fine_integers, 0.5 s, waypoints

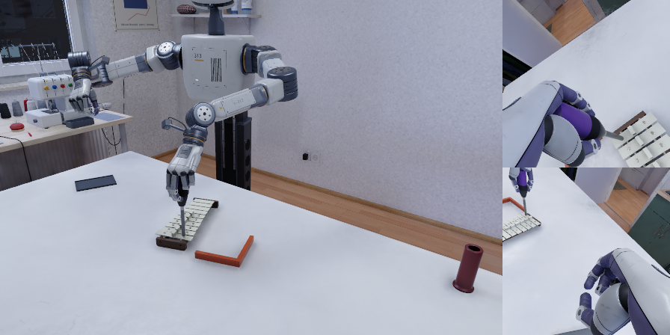R 520 -262 291, -11 30 -95, 94 34 0, 0, tips 17 37 106, 19 58 108, 6 44 74, -10 40 66, -22 39 59. L 743 217 171, 0 1 -100, -100 0 0, 27, tips 14 -22 124, 23 -65 125, 7 -65 125, -10 -44 56, -22 -42 51. Base. Camera 1510 714 617, -87 -33 -38, -36 93 1
52047,-26230,29119,-16492,-23471,-2656,0,1726,3675,10615,1875,5774,10771,618,4355,7395,-999,4007,6603,-2153,3900,5908,74318,21707,17079,-22148,22149,91,2739,1430,-2250,12379,2325,-6492,12538,691,-6486,12543,-1019,-4372,5624,-2161,-4175,5053,0,0,0

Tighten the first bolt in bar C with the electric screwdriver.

52028,-26197,29116,-16492,-23476,-2661,35,1731,3690,10629,1859,5703,10774,637,4347,7365,-999,4009,6630,-2136,3926,5890,74541,20233,18898,-22144,22151,86,1236,1730,-5750,11079,2129,-4940,11940,638,-5171,12044,-1013,-4351,5592,-2116,-4164,5116,3,20,1
